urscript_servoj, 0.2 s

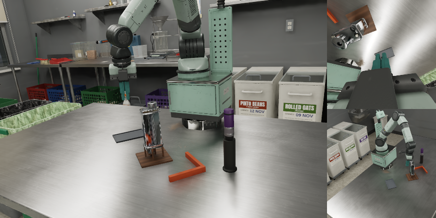R joints -22 33 -40 113 -164 -46 115, 404 -131 243, -11 -13 -99, 62 -78 3, 6. Camera 1164 505 480, -81 -50 -29, -50 86 -9
servoj([-0.3809, 0.5749, -0.7017, 1.9782, -2.8582, -0.8043, 2.0119])
rq_move(239)

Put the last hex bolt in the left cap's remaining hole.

servoj([-0.6043, 0.7111, -0.8257, 1.8622, -2.8652, -0.9812, 2.0838])
rq_move(255)
